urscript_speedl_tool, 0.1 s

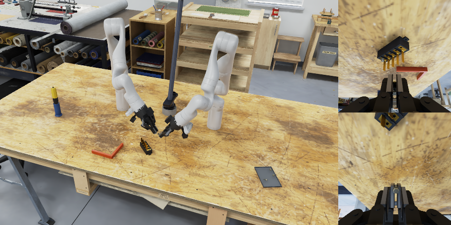R -56 912 1302, 55 81 -18, 31 0 95, 15. L -6 935 1288, -61 77 20, -32 0 -95, 4. Camera 1078, 2 53 85, 100 -3 0

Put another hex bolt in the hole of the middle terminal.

speedl(in_tool([-0.003, 0.003, 0.036, 0.00, 0.00, 0.00]), a=5) # right
rq_move(209) # right
speedl(in_tool([0.000, 0.000, 0.000, 0.00, 0.00, 0.00]), a=5) # left
rq_move(255) # left
